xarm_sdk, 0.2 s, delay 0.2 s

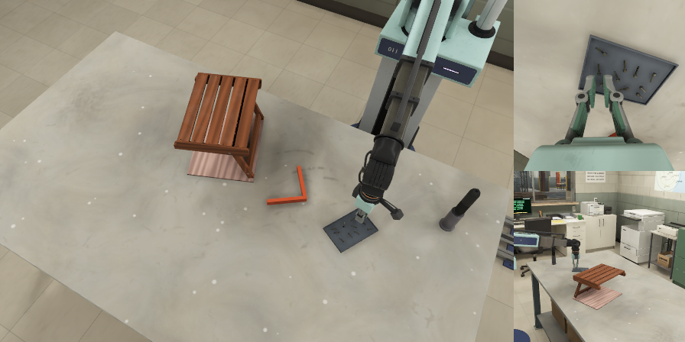R 702 80 39, 1 3 -100, 98 -18 0, 12. Base. Camera 1377 84 1177, -48 -27 -83, -50 87 0
arm.set_servo_cartesian([701.5, 79.6, 38.7, 179.7, -2.0, 79.7])
arm.set_gripper_position(107)
base.move(0.0, 0.0, 0.0)

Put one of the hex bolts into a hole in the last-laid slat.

arm.set_servo_cartesian([700.1, 80.2, 30.2, 179.9, -2.0, 80.2])
